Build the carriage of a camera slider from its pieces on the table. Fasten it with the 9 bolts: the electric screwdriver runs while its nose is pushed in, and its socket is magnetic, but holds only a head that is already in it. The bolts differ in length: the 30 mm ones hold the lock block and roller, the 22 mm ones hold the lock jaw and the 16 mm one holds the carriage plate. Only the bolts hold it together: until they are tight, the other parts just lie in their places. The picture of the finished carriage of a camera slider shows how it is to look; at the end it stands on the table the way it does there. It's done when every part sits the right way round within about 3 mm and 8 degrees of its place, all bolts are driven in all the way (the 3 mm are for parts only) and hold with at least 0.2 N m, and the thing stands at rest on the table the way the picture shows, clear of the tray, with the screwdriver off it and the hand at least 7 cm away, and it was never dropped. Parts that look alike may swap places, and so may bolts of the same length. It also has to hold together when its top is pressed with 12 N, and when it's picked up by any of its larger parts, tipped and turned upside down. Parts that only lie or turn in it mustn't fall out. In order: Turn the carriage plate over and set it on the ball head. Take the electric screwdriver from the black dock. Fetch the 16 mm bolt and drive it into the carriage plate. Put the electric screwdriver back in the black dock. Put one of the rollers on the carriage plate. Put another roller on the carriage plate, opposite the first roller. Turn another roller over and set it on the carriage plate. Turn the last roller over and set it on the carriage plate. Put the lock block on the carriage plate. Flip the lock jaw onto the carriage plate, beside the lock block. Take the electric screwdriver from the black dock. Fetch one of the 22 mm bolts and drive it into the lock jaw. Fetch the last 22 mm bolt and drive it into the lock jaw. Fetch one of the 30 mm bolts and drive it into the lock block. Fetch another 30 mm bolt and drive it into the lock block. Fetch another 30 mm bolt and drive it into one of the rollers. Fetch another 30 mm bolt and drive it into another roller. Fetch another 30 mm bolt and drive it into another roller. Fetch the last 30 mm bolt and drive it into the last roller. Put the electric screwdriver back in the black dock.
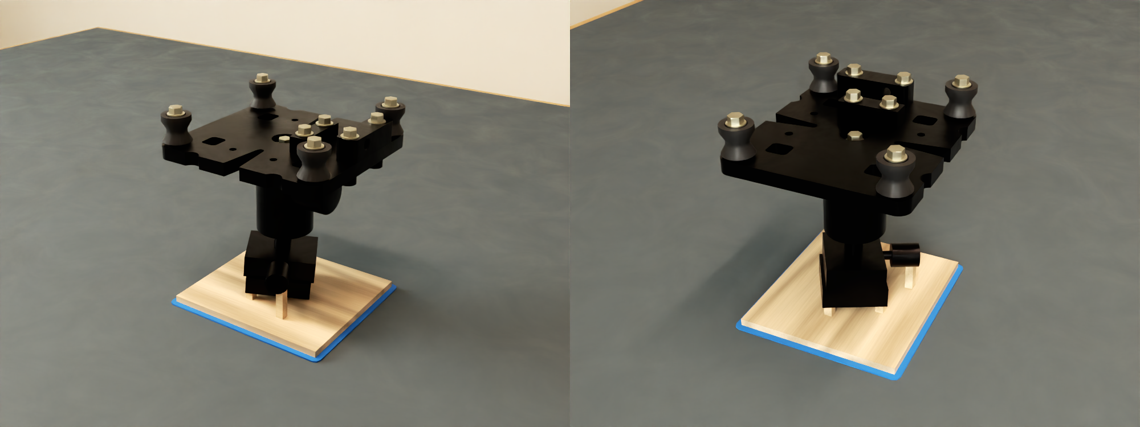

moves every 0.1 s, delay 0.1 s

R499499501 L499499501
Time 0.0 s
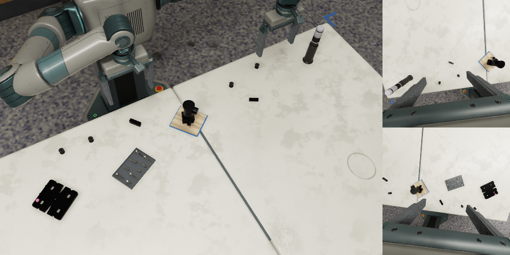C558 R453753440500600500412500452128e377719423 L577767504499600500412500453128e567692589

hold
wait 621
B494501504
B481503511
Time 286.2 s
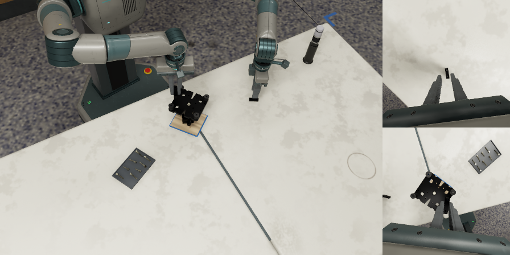C558 R494799475499600501400499507015e410716457 L568831500499600501496501400028e569763585

R556500483499531499500
R552504484499529499500
R539510487499523499500
R523515491
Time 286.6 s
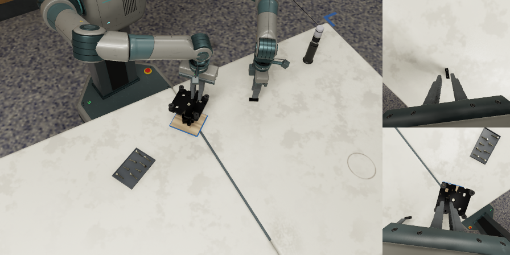C558 R511801471499600501408498538015e426720464 L568831500499600501496501400028e569763586

R508515495
R500509498499501499500
hold
hold
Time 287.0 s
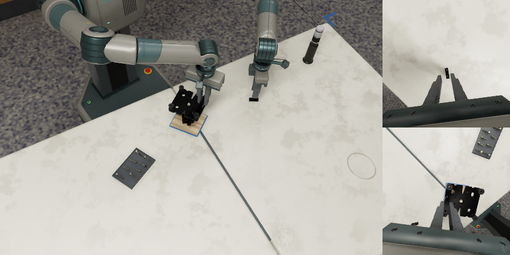C558 R512804470500600500409500540015e428722465 L568831500499600501496501400028e569762585

R499500500
hold
hold
hold
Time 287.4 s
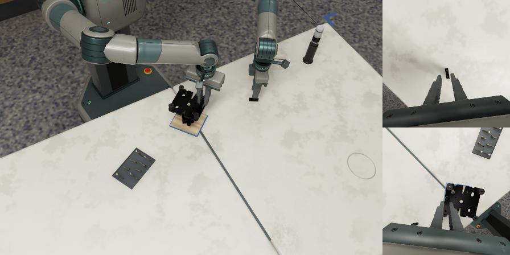C558 R512804470499600500408499540015e429722465 L568831500499600501496501400028e569763586

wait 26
R499502501
R499509501
R499514501
R499513501500501499500
R499508501
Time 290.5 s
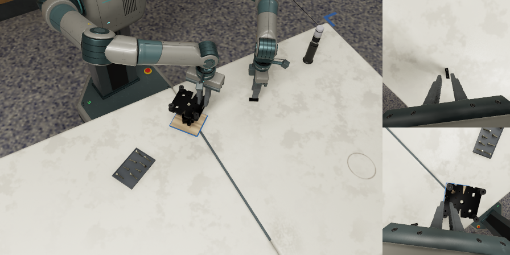C558 R512808470500600500409499540015e429725464 L568831500499600501496501400028e569763586

hold
R498501501
R498502500
R498503500
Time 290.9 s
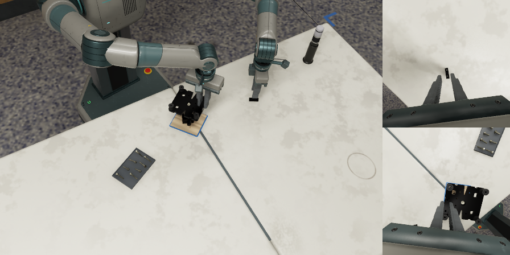C558 R512810470500600500409500541015e429725464 L568831500499600501496501400028e569763586

R499503500
hold
hold
hold
hold
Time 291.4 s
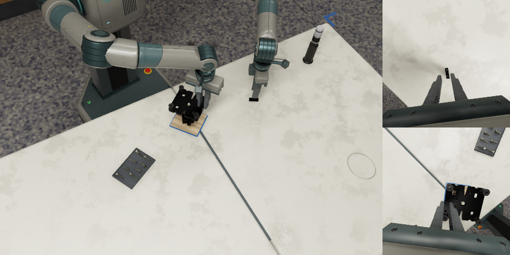C558 R512810470500600500409500541015e429725464 L568831500499600501496501400028e569763586

hold
hold
Re500521492
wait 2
R498501501500500500500
hold
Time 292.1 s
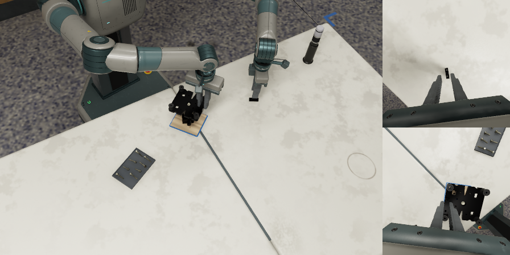C558 R512810470500600500409500541015e428730462 L568831500499600501496501400028e569762585

hold
hold
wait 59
L499500500
L500504499
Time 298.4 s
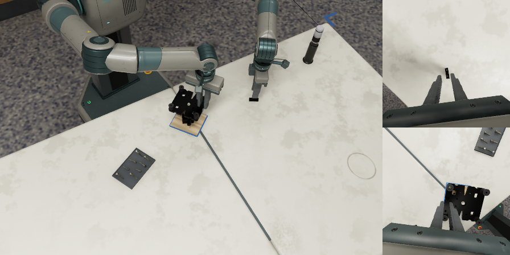C558 R512810470500600500409500541015e428730462 L568831500499600501496501400028e569762586

L500511497
L500517497
L499521498
L499520499
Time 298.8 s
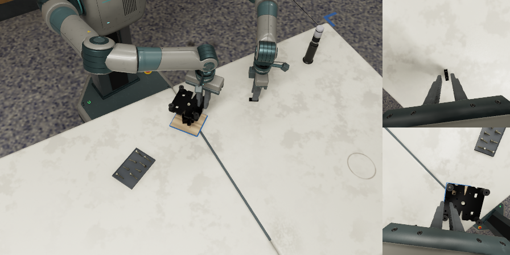C558 R512810470500600500409500541015e428730462 L568837499499600501496501400028e569765584

L499517500
L499510500
hold
hold
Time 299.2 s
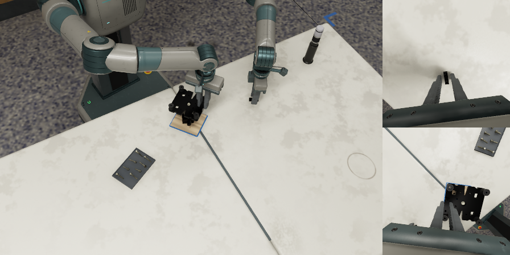C558 R512810470500600500409500541015e428730462 L568841499499600501496501400028e569768584

L498499500
L498499500499500500471
hold
hold
hold
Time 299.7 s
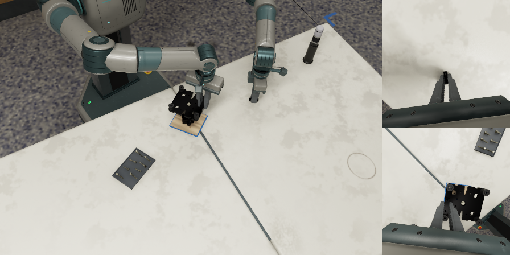C558 R512810470500600500409500541015e428730462 L568841499499600500496500400011e569768585

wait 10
R498501500500500500516
hold
hold
hold
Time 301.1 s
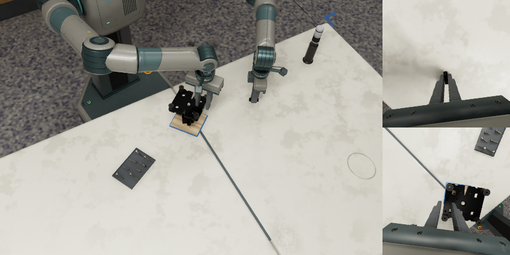C558 R512811470500600500409500541031e428730461 L568841499499600500496500400011e569768585

R499496501 L499496500
R499489501 L499489501
R499479502500499499505 L496479500500500501500
R497467502500496496500 L490468499498500505500
R495463502501491490508 L480461495496501512500
